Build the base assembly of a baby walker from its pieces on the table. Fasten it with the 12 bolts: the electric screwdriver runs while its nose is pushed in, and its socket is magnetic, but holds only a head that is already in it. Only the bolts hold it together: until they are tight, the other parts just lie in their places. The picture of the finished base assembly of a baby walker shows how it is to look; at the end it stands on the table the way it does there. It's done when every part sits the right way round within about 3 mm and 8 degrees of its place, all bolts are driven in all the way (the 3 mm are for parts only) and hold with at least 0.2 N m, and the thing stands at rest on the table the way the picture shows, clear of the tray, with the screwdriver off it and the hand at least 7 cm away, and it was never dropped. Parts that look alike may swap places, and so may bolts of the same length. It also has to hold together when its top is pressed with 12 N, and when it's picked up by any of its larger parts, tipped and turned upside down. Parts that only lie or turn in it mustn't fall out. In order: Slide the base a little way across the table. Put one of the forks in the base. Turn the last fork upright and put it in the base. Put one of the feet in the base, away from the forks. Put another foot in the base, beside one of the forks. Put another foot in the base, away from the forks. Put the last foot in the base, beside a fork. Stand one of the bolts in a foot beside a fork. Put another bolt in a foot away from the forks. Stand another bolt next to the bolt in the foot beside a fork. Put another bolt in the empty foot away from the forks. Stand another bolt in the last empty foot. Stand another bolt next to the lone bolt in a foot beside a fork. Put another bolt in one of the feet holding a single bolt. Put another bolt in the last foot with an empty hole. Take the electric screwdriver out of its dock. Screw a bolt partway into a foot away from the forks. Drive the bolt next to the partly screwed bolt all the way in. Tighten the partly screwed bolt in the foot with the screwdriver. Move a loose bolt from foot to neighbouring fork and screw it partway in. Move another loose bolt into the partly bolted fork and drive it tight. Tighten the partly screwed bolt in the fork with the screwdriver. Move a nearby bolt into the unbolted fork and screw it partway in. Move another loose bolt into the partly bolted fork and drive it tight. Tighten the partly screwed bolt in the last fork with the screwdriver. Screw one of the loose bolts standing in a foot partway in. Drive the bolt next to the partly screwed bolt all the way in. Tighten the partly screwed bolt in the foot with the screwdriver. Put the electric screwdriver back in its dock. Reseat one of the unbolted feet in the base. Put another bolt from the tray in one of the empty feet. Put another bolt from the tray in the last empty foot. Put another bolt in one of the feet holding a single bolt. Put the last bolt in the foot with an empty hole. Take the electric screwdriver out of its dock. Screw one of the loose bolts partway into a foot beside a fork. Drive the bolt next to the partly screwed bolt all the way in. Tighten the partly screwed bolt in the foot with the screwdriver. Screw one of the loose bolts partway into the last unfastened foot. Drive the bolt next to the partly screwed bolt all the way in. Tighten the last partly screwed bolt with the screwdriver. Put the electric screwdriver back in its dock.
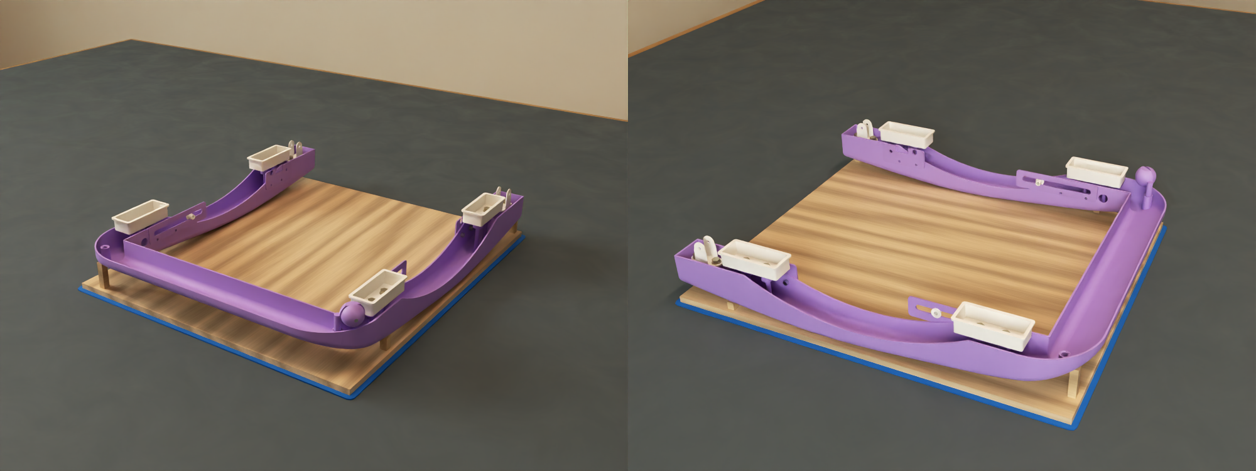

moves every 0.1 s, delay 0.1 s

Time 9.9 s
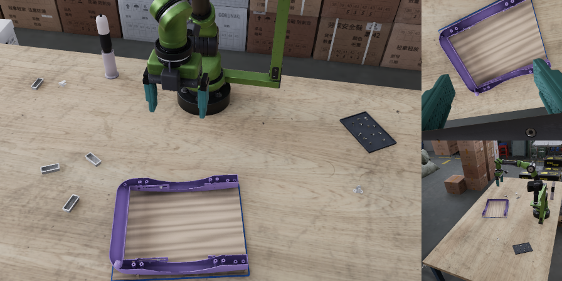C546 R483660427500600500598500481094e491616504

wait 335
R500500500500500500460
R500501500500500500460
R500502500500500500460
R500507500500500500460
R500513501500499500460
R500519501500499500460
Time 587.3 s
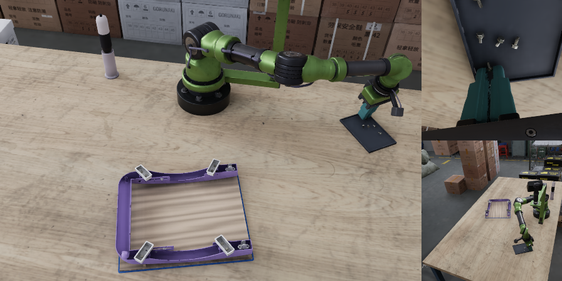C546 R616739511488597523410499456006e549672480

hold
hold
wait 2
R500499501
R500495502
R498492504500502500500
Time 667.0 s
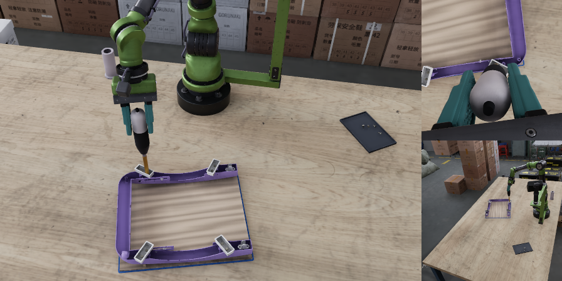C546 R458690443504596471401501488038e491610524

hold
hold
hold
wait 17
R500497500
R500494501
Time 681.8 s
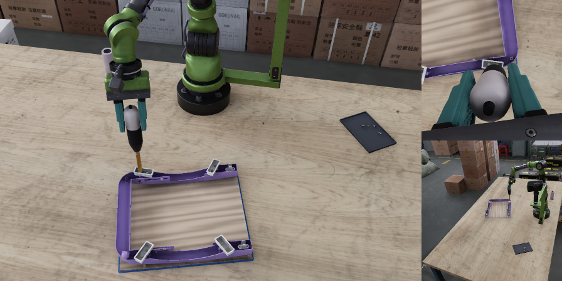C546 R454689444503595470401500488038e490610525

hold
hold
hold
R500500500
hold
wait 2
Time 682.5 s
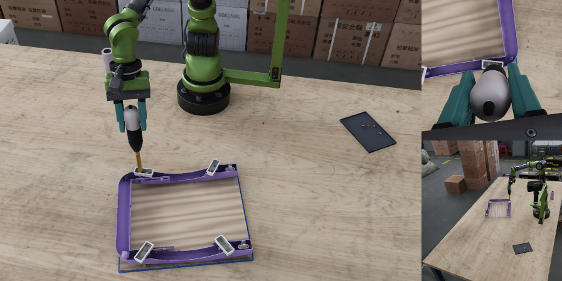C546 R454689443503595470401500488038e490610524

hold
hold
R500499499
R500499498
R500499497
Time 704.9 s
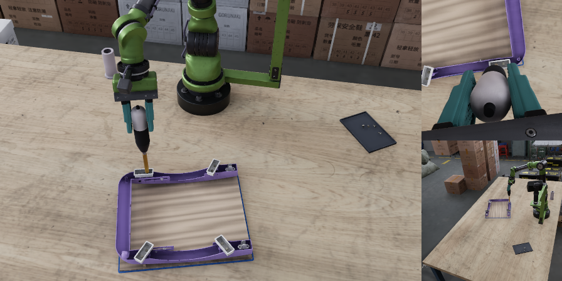C546 R459689443503595470401500488037e491610526

hold
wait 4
R500500500
hold
R500501500
R500501500
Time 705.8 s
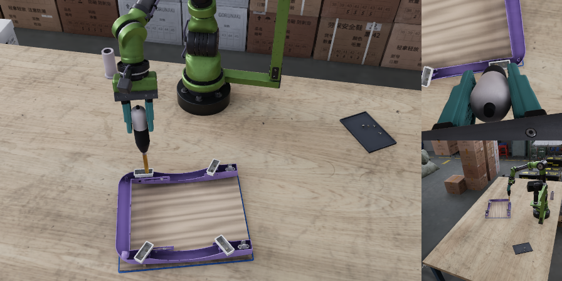C546 R459689443503595469401499488037e491610526

R500502500
R500502500
R500502500
R500503500
R500504500
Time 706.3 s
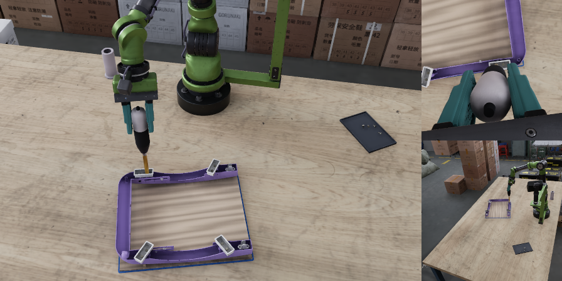C546 R459690443503595469401500488037e491610526

R500505500
R500505501
R500505501
R500505500
R500506500
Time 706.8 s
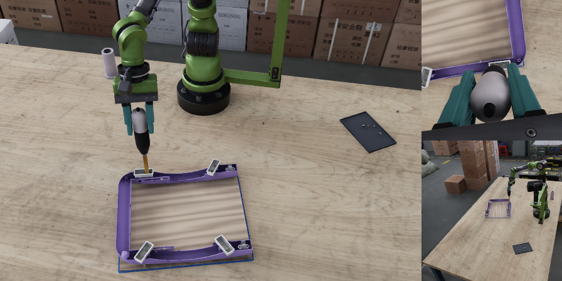C546 R459691443503595469401500488037e491610526

hold
R500505501
hold
hold
hold
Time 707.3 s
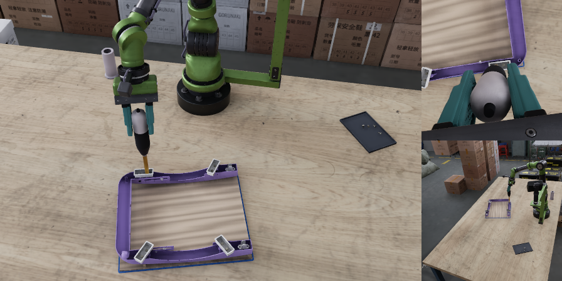C546 R459691443503595469401500488037e491610525

hold
hold
hold
hold
hold
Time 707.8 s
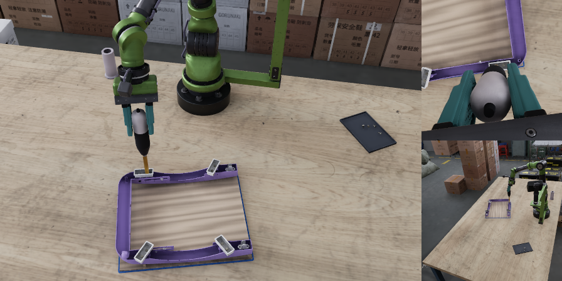C546 R459692443503595469401500488037e491610525

hold
hold
hold
hold
hold
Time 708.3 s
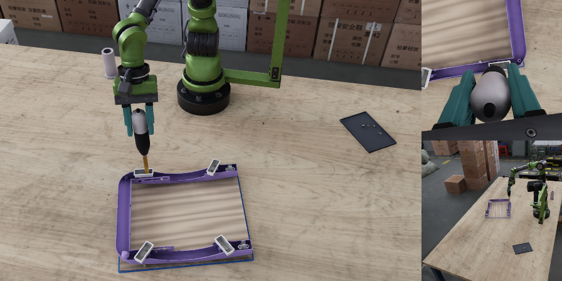C546 R459692443503595469401500488037e491610525

hold
hold
hold
hold
hold
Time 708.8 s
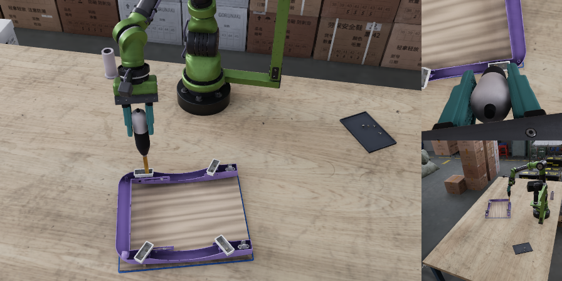C546 R459692443503595469401499488037e491610525

hold
hold
hold
hold
hold
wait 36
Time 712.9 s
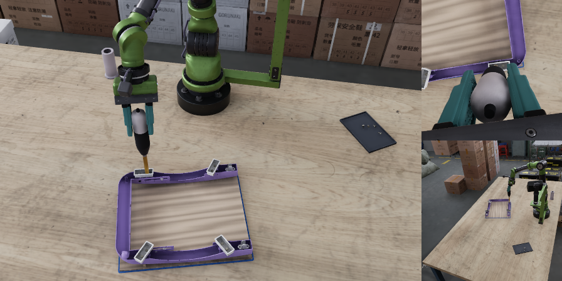C546 R459692443503595469401499488037e491610525

hold
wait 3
R500503501
R500501501
R501496501
R502487501
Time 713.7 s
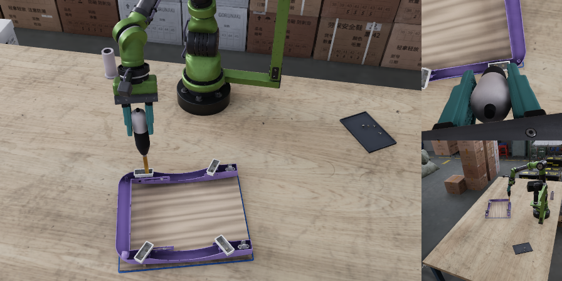C546 R458691443503595469401499488037e491610526

R506478502501498499500
R514474502501495499500
R523478503500493500500
R532487505500490500500
R539494507500487500500
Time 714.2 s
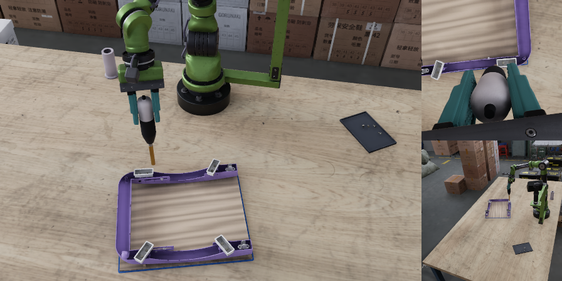C546 R464682444505595470402500482037e492610531

R543498508500486500500
R544499508500486499500
R544499508500486499500
R543499507500487500500
R539501507500488500500
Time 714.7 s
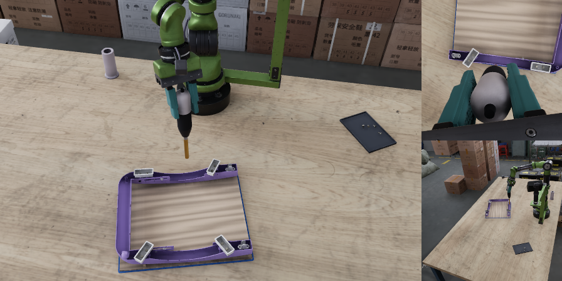C546 R487680448513595472409500458037e493610539

R532503506500490500500
R522507504501493499500
R513509502501496499500
R506508501500498500500
R502505501
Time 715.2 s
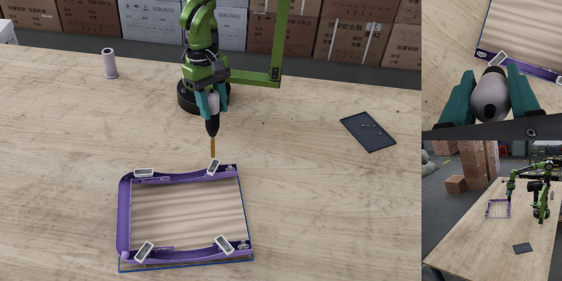C546 R502683450518595475417501444037e493610540

hold
hold
hold
hold
Re504500499
hold
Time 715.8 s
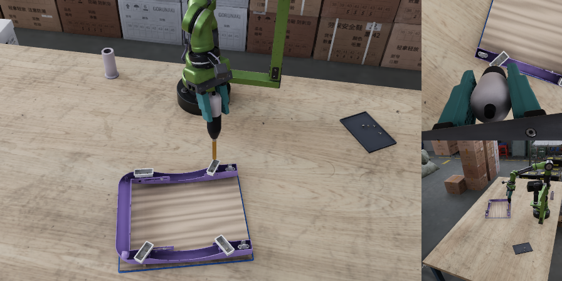C546 R503685450517595475417500444037e493610540

hold
hold
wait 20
R500501499
R500504498
R500507498
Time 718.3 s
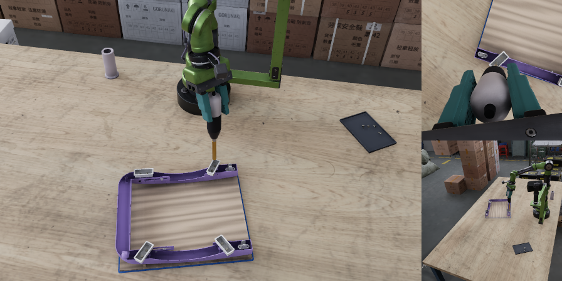C546 R503685450517595475417500444037e494610539

R501508498
R500507499499500500500
R500505500
R500502500
hold
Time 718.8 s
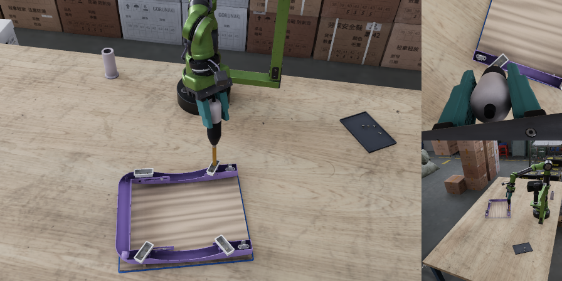C546 R503689449517595474417500444037e494610538

hold
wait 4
R500500500
hold
R500501500
hold
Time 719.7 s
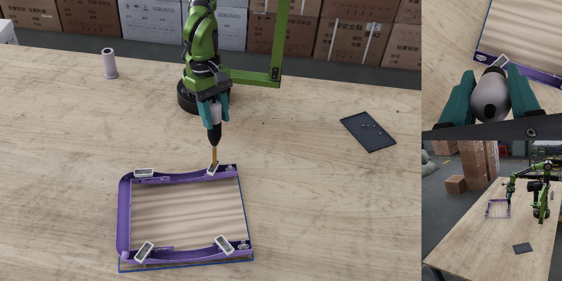C546 R503690449517595474417500444037e494610538

hold
R499500500
hold
R500500500
hold
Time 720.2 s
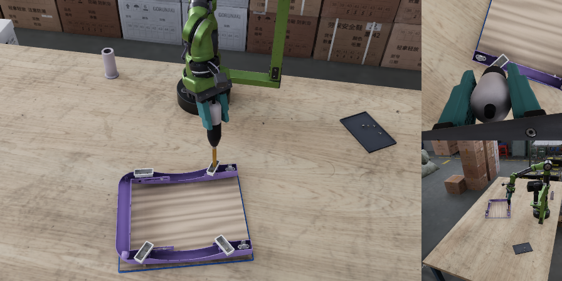C546 R503690449518595474417500444037e494610537

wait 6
R500500501
hold
R501500501
R501500501
hold
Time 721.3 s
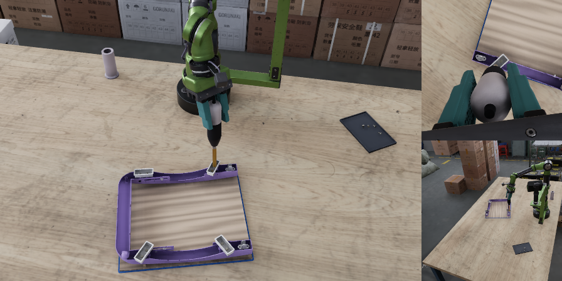C546 R503690449517595474417500444037e494610538

R500500500
hold
R499500499501499500500
R500500500501494500500
R500500500500489500500
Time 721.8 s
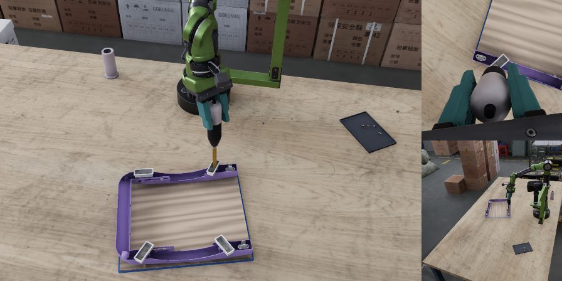C546 R503690449518595475418500442037e494610537

R501500501500486500500
R501500501500485500500
R501500501500485500500
R501500501500485500500
R501500501500485500500
